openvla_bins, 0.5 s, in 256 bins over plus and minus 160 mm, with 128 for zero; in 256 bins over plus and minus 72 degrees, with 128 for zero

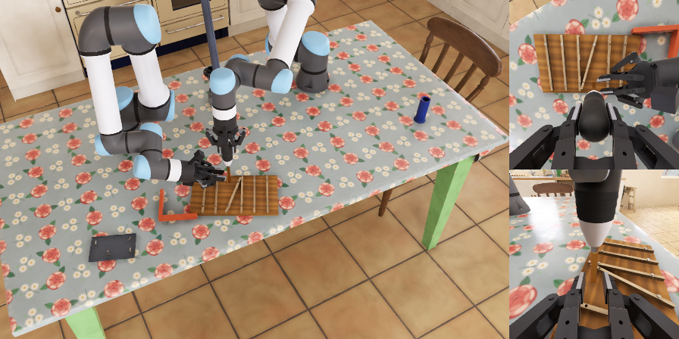R -129 18 1791, 89 9 45, 26 70 -66, 26. L -94 -74 1704, 1 71 71, -100 1 0, 35. Camera 2151, -1 -68 -73

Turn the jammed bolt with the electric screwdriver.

148 129 138 128 128 128 78 128 128 128 128 128 128 76
